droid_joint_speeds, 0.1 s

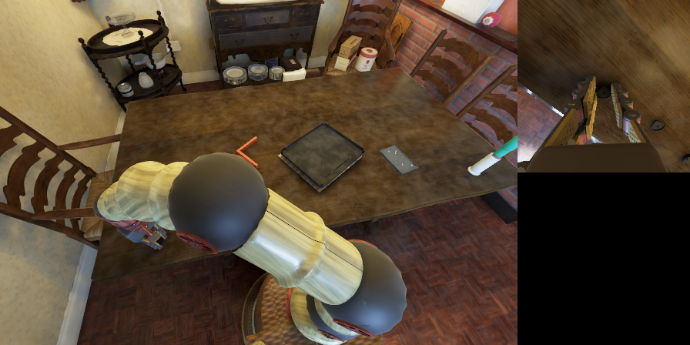R joints -56 9 40 84 0 47 12, 348 471 782, 0 0 -100, 70 -71 0, 23. Torso joints 43. Base. Camera 45 181 1523, 56 -13 -82, -22 -97 1

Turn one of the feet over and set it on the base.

[0.08, -0.20, -0.10, 0.08, 0.00, 0.21, -0.09, 0.87, 0.000, 0.000, 0.000, 0.00]
